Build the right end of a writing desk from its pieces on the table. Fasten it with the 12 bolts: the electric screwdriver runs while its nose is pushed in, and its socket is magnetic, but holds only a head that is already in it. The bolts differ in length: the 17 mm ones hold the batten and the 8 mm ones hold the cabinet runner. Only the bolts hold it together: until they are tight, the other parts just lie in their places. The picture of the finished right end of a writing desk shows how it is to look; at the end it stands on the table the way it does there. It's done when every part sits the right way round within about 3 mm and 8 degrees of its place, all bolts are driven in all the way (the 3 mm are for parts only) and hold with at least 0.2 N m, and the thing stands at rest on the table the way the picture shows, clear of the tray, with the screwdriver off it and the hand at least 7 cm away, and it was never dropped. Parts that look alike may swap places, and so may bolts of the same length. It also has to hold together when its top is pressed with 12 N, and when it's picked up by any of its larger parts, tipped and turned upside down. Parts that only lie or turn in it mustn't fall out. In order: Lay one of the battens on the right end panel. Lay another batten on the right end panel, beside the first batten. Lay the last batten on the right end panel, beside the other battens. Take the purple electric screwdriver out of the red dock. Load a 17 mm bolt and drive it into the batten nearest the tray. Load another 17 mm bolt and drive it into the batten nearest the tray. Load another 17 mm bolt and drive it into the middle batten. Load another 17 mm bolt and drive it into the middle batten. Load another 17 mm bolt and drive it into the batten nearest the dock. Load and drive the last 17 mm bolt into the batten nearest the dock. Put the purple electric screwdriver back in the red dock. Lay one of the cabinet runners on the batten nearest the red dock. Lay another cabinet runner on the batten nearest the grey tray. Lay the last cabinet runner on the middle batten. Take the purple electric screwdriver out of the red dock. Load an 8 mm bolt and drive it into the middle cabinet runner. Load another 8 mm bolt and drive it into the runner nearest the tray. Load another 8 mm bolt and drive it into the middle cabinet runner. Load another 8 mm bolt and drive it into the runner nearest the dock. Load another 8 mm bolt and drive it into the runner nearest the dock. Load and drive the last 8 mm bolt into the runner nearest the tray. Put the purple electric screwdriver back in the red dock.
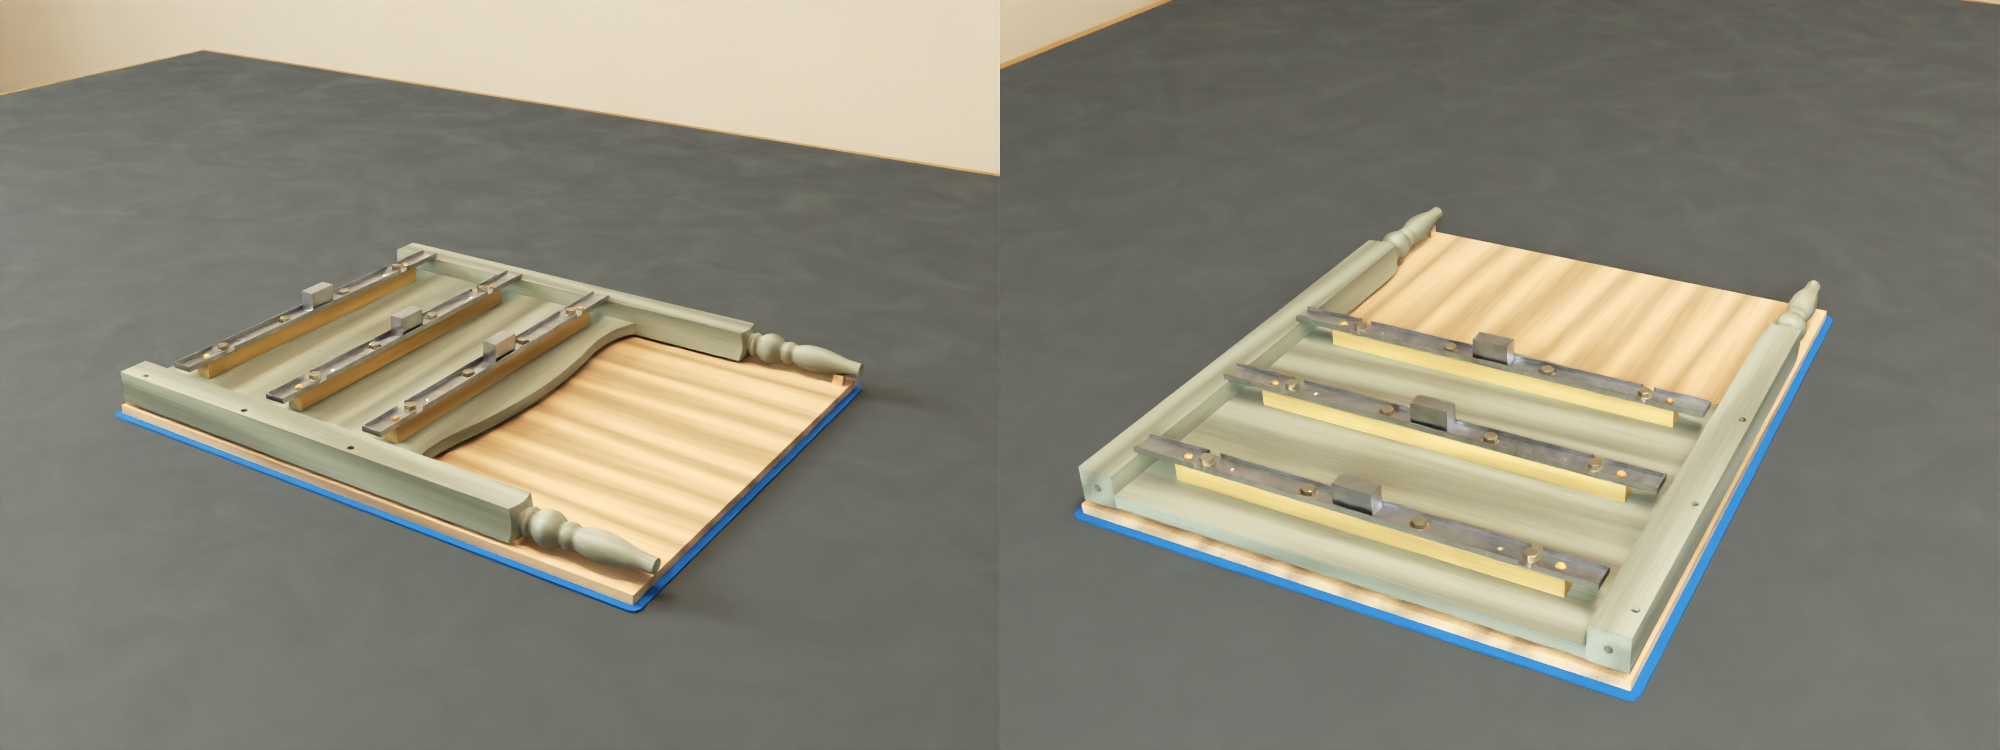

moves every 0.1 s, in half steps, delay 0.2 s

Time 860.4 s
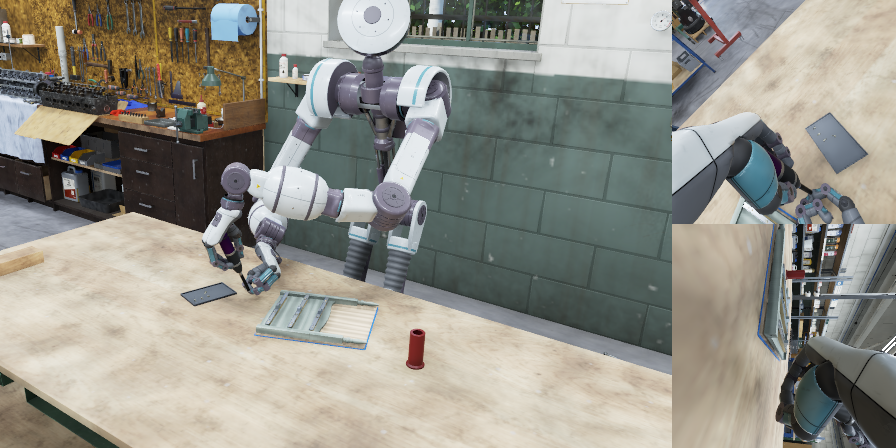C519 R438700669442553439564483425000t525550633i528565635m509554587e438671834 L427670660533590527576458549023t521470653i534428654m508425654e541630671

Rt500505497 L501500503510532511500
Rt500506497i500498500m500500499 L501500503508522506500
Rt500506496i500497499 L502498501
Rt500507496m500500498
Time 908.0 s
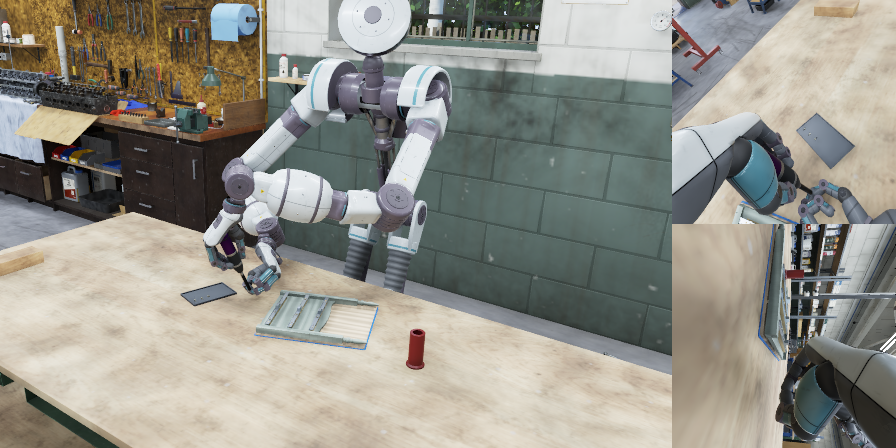C519 R438701669442553438563482425000t525550633i528566635m509555586e410651825 L428669660532590530579457545023t521470653i534428654m508425654e542631671

L500498500491476491500
L499498502500502500500
L501500503507524508500
L502500501510532511500
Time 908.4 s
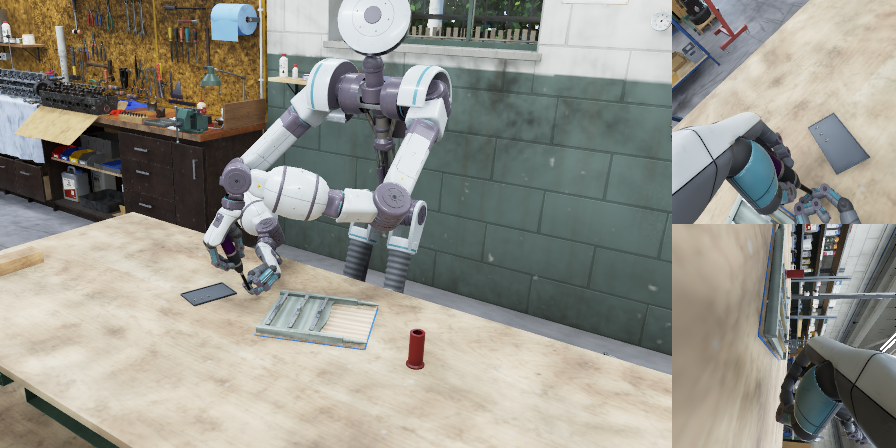C519 R438701669442553438563482425000t525550633i528566635m509555586e410651825 L428669660532590531568456559023t521470653i534428654m508425654e541631672

L502500501510534511500
L501498503510534511500
L499498502509530509500
L499500502506516505500
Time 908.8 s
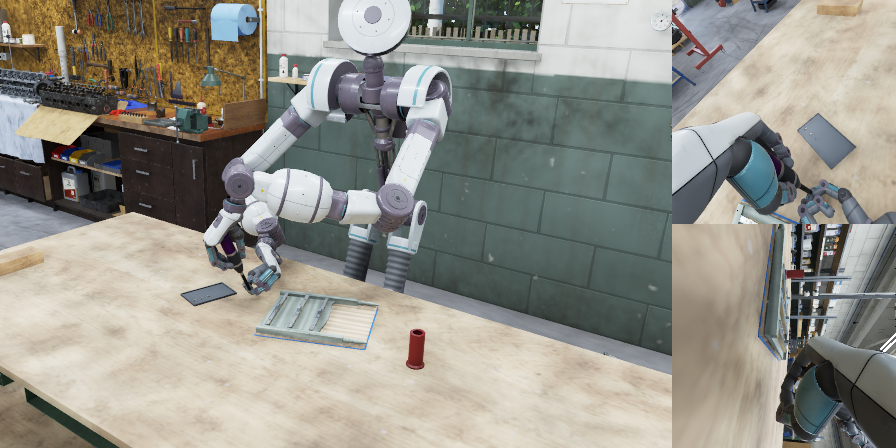C519 R438701669442553438563482425000t524550633i528566635m509555586e410651825 L428669660532590529584459534022t521470653i534428654m508425654e543631671

Ri501496498
Rt500504498m500500499
Ri501495497
Rt500505498m500500498
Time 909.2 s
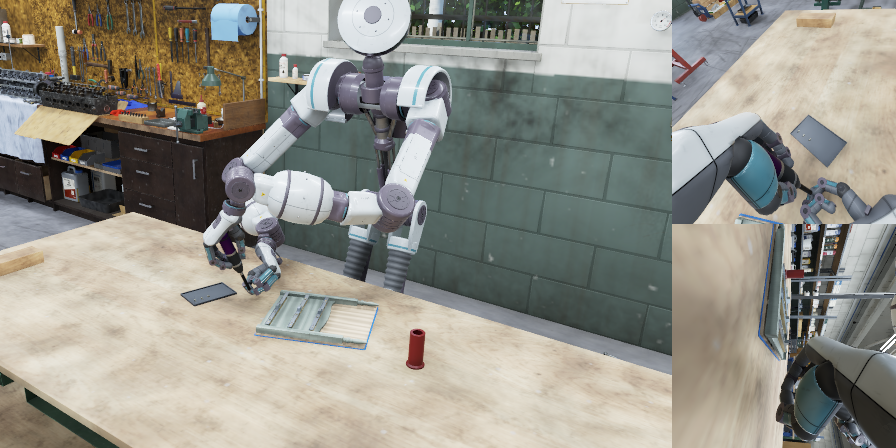C519 R438701669442553438563482425000t525550633i528566635m509555586e410651825 L428669660532590529588460527022t521470653i534428654m508425654e543631671

Rt500505497i501494497m500500498
Rt500506497m500500498
Ri501493496m500500498 L500498500498496499500
Rt500507496m500500498 L499494497495488498500
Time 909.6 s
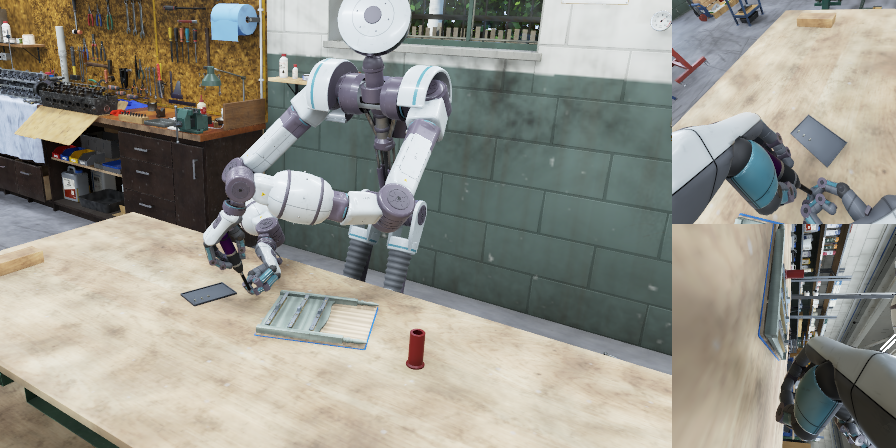C519 R438701669442553438563482425000t525550633i528565635m509555584e410651825 L428669660532590529588460527022t521470653i534428654m508425654e543631671

Rt500508496m500500498 L499488497494480495500
Rt500505497i501495497 L498484495491474491500
Rt500503498i501497498m500500501 L496482494489470491500
Rm500500503 L495484496489470491500
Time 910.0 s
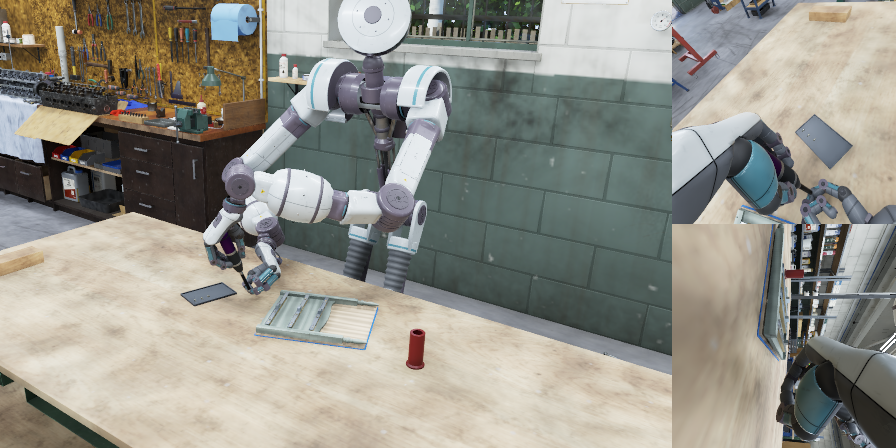C519 R438700669442553438563482425000t524550633i528565635m509555582e410651825 L428668660531590530583459538023t521470653i534428654m508425654e543631671

L494484493491472491500
Rm500500503 L493482490491474491500e482476492
L490482489494482493500e485466484
L490484489497492497500e488466483
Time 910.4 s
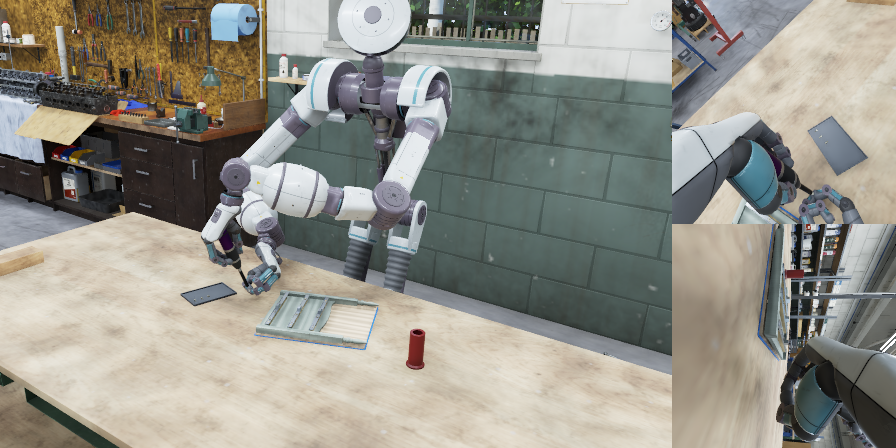C519 R438701669442553438563482425000t524550633i528565635m509555585e410651825 L426665658531590530568457559023t521470653i534428654m508425654e539628670

L493490492498498499500
Lt503464488
Rm500500501
hold
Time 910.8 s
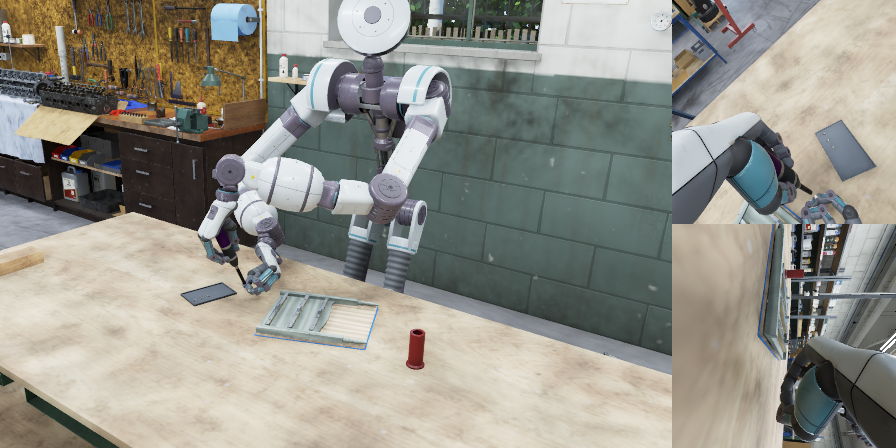C519 R438701669442553438563482425000t524550633i528565635m509555586e410651825 L425663656531590530565456563022t521470653i534428654m508425654e537623668

hold
hold
Lm500519491
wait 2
Lm498518491
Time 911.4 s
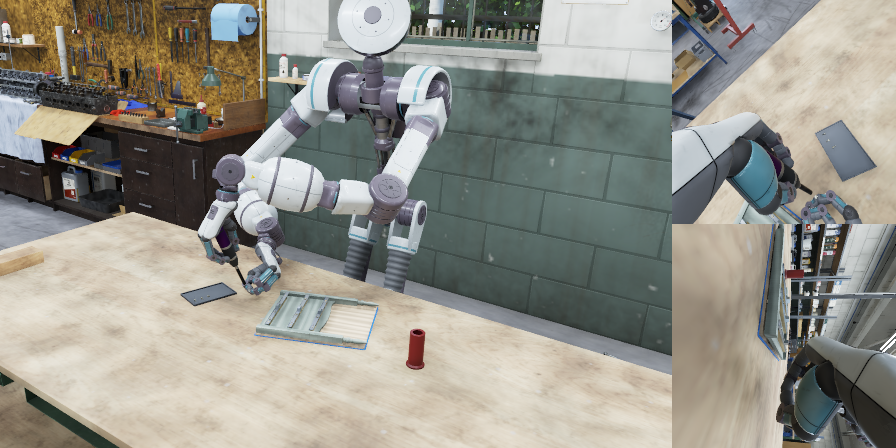C519 R438701669442553438563482425000t524550633i528565635m509555587e410651825 L425663656531590530565457562023t521470653i534428654m509425654e537623668

hold
Lt504464488
L503502503
L505508509
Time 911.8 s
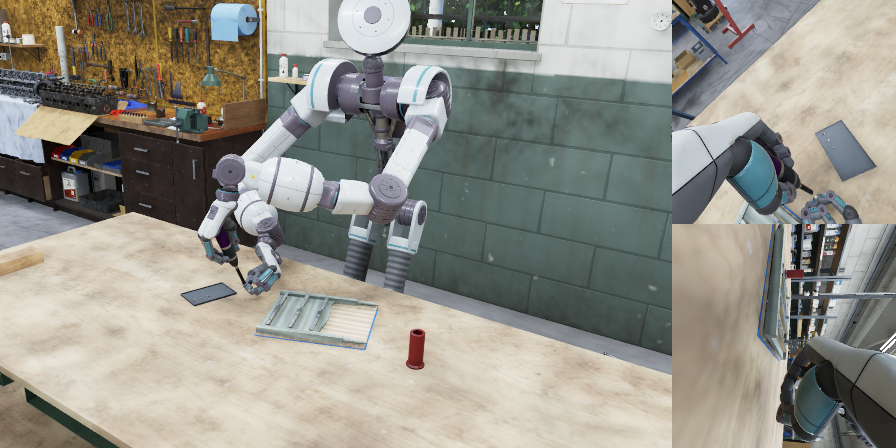C519 R438701669442553438563482425000t524550633i528565635m509555587e410651825 L425663656531590530565457562023t521470653i534428654m509425654e537623668

L508516512m498519491
L509520515
L508518510
L506512507m500519490
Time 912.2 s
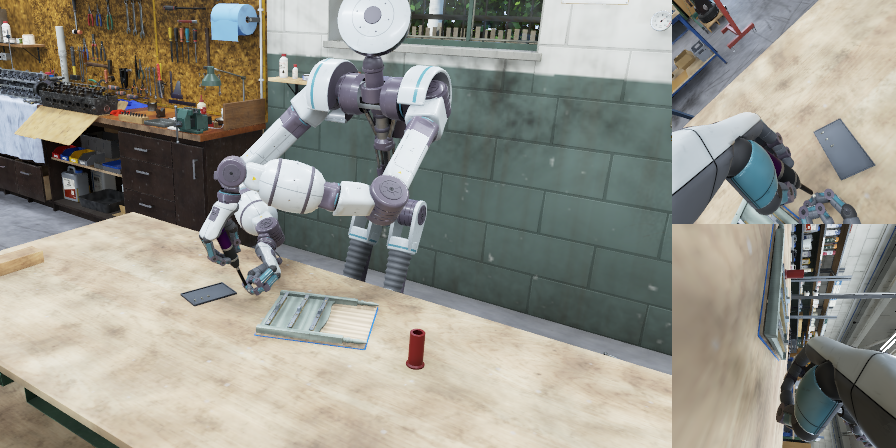C519 R438701669442553438563482425000t524550633i528565635m509555587e410651825 L426666658531590530565457563023t521470653i534428654m508425654e539626669

L503508503
L502508505
L503504503
L501502503
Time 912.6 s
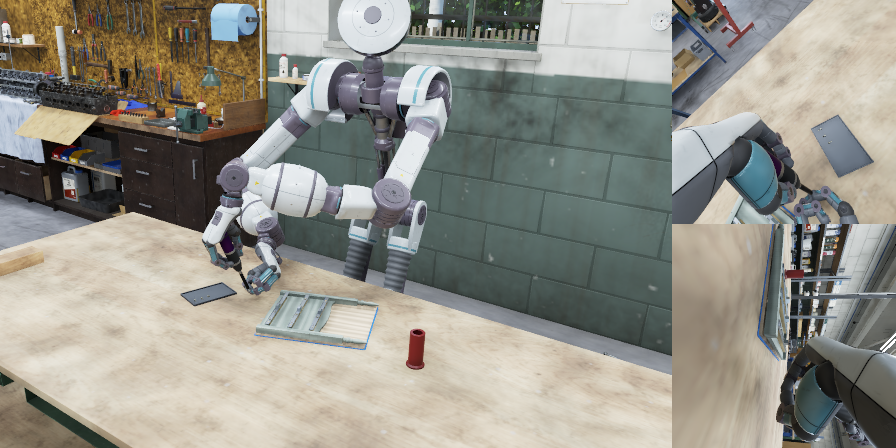C519 R438701669442553438563482425000t524550633i528565635m509555587e410651825 L427669660531590530565457563023t521470653i534428654m509425654e540628670

hold
hold
hold
hold
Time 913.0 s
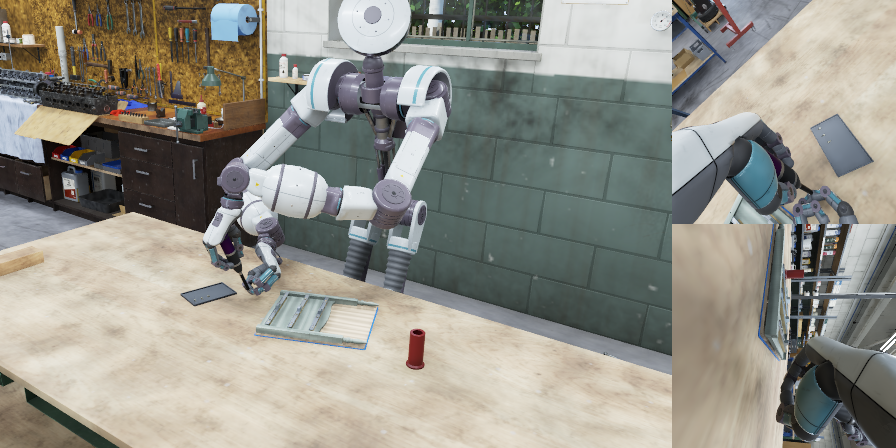C519 R438701669442553438563482425000t524550633i528565635m509555587e410651825 L427669660531590530565457563023t521470653i534428654m509425654e540628670

hold
Lt505463488
hold
L503500499502506501500
L503500499506518505500
L504498500509528509500
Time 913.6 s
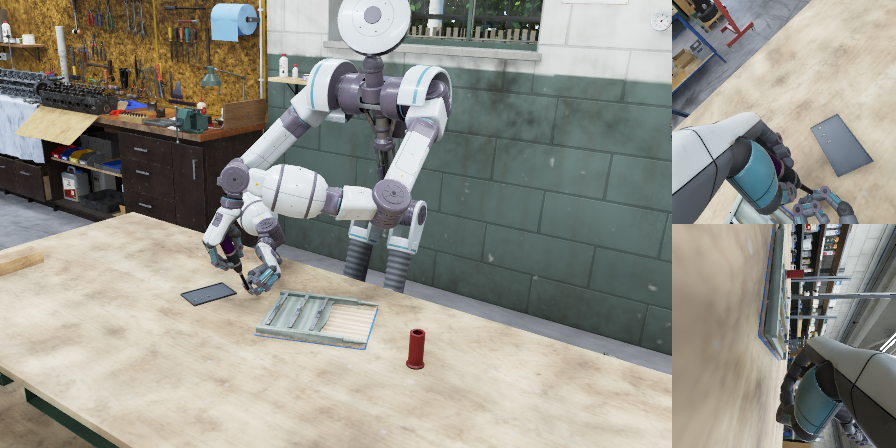C519 R438701669442553438563482425000t524550633i528565635m509555587e410651825 L427669660532590529566457561023t521470653i534428654m509425654e541628670

L505498502510534511500
L505496504512534512500
Ri500498499 L502498505512534512500
L499498506512534512500
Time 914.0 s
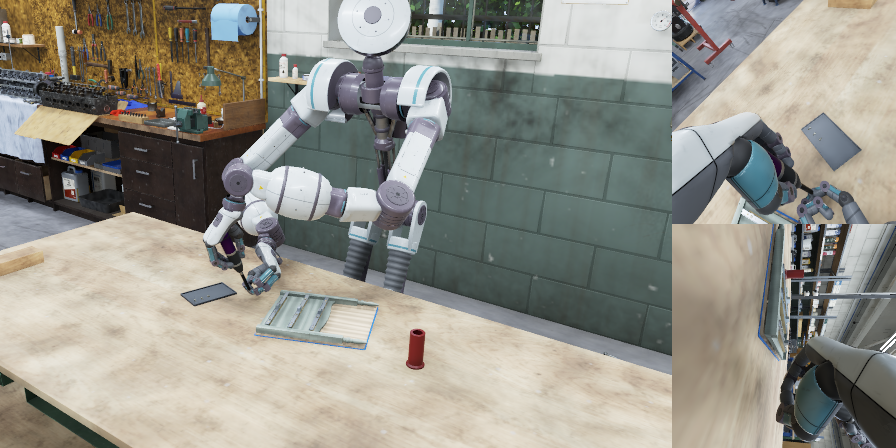C519 R438701669442553438563482425000t524550633i528565635m509555587e410651825 L428669660532590528579458544023t522470653i534428654m509425654e543628669

L498498505513534510500
Rt501505498i501497498m500500499 L497500503513534510500
L496500500510534511500
Ri501496498m500500498 L499500497510534511500
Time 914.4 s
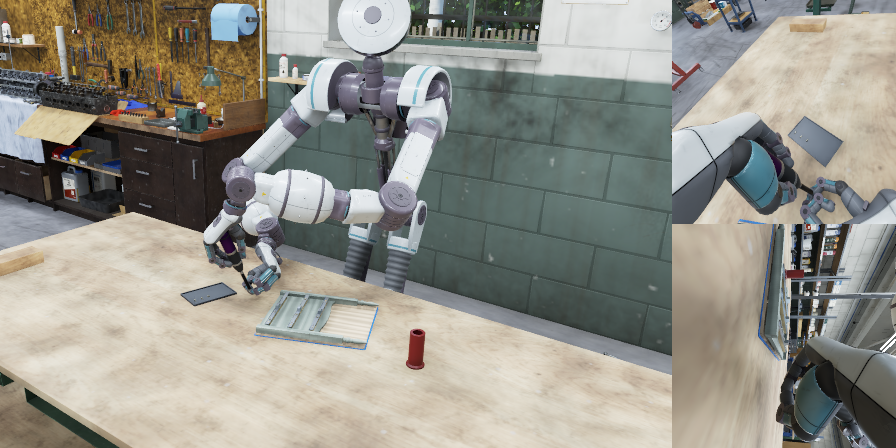C519 R438701669441553438563482425000t524550633i528565635m509555587e410651825 L427669661532591528592463515023t522470653i534428654m509425654e544629669

Rt500506497m500500498 L501500498512534512500
Ri500495497m500500498 L503498497513534510500
Rt501507497i501494497m500500498 L504498500511534509500
Rt501507496m500500498 L504498502507522508500
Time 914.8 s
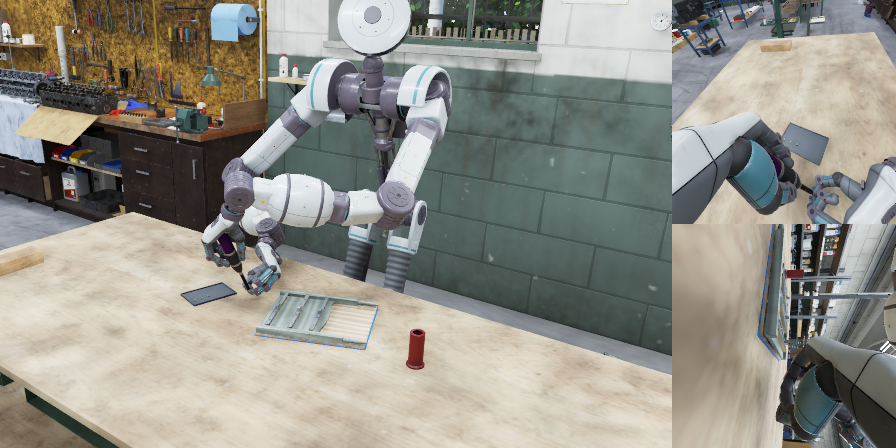C519 R438701669442553438563482425000t524550633i528565635m509555584e410651825 L428669661531591527595471489023t522470653i534428654m509425654e542629670

Rt501508496i501493497m500500498 L501498503500496500500
Rt501509495i501493496m500500498 L499498502493476492500
Rm500501498 L499498502490466489500
Rt501510494i501492495m500501498 L500500500490464489500
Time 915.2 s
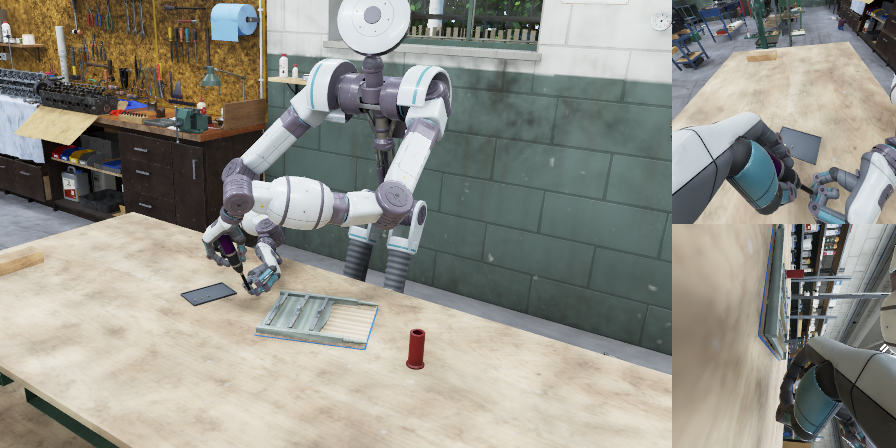C519 R438701669442553438563482425000t524550634i528565635m509555582e410651825 L428669661531591527595473484023t522470653i534428654m509425654e542629670

Rm500501498 L500502500490464489500
Rt501507496i500495497m500500499 L500500500488464488500
Rt501504498i500498499m500499501 L500500500487466490500
Rm500499504 L501500498489466491500
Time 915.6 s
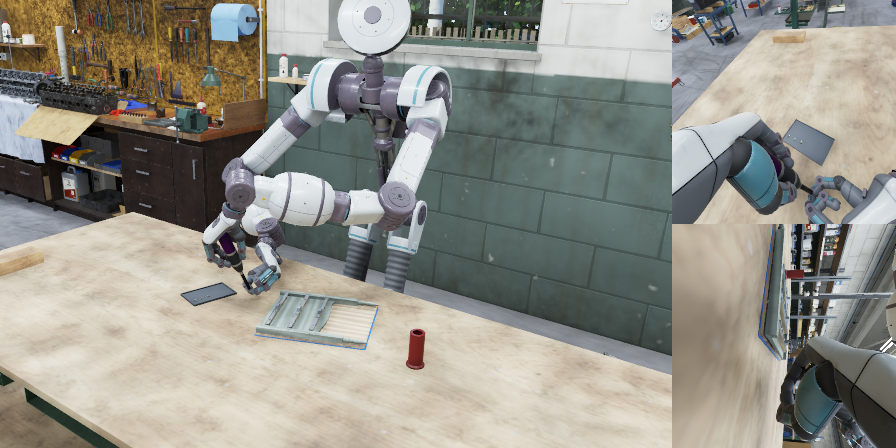C519 R438701669442553438563482425000t524550634i528565635m509556580e410651825 L428669661532590528592463514023t522470653i534428654m509425654e544629669

Rm500499505 L501502498490464489500
L501502498488464488500
Rm500500503 L500500500488466488500
L500498500488466488500
